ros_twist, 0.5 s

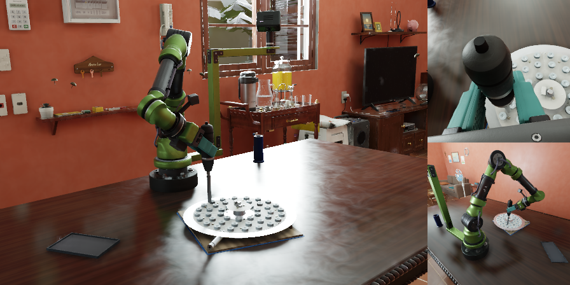R 304 -77 951, -5 79 -61, 100 7 1, 36. Camera 1256 -786 1228, -77 60 -21, 62 79 -3

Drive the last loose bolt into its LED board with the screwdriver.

twist: {linear: {x: 0.003, y: -0.004, z: -0.025}, angular: {x: 0.00, y: 0.00, z: 0.00}}
gripper: {position: 0.027}
